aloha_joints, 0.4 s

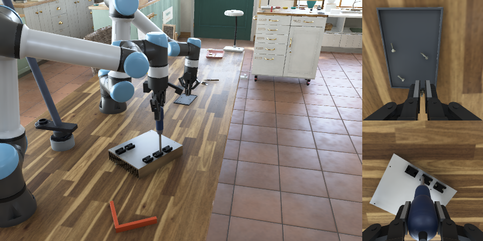R joints 30 9 96 105 90 29, 466 -37 235, 0 -2 -100, 0 -100 2, 34. L joints -43 7 126 124 90 -141, 449 598 68, -9 -10 -99, 99 -15 -8, 6. Camera 802 -1122 781, -20 87 -46, 97 22 0
[-0.749, 0.118, 2.194, 2.167, 1.566, -2.464, 0.07, 0.516, 0.165, 1.680, 1.827, 1.572, 0.513, 0.40]

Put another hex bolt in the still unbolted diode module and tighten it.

[-0.604, 0.078, 2.196, 1.952, 1.529, -1.948, 0.08, 0.516, 0.166, 1.689, 1.840, 1.573, 0.514, 0.28]
